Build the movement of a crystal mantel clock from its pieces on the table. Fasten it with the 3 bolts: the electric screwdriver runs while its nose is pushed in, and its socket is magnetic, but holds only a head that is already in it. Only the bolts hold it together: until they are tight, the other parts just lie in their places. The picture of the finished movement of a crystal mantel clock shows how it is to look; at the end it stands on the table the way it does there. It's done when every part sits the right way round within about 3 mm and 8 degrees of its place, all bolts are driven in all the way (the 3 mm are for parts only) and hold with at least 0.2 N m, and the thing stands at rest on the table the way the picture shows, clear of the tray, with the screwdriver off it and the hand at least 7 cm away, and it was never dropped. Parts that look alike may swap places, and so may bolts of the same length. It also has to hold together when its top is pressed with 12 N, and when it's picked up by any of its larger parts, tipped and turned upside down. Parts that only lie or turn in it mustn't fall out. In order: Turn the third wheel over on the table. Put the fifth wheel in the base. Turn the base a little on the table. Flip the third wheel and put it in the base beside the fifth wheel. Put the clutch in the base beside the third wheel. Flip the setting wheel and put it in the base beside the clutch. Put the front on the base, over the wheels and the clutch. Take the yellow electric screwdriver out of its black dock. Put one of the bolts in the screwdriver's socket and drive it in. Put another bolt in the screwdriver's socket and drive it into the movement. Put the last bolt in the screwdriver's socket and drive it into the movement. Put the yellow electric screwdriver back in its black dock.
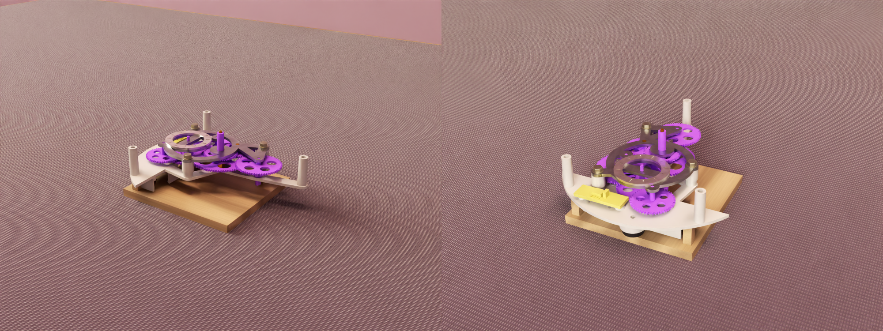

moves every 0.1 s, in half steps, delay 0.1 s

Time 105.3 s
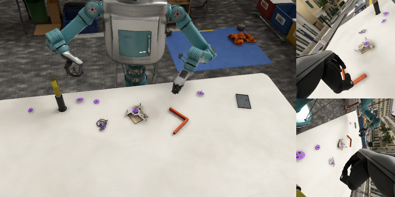C546 R413719492491582443599511501000t518539606i519551607m506544567e371720566 L549739493500600500559500581009t518470606i518435608m506457574e598726564

hold
hold
hold
hold
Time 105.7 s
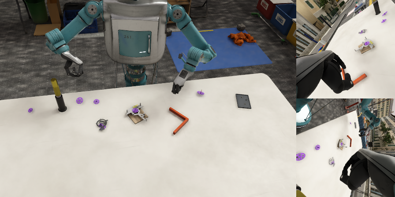C546 R412719492491582443599511501000t518539606i519551607m506544567e371720566 L549739493500600500559500581009t518470606i518435608m506457574e598726564

hold
hold
hold
hold
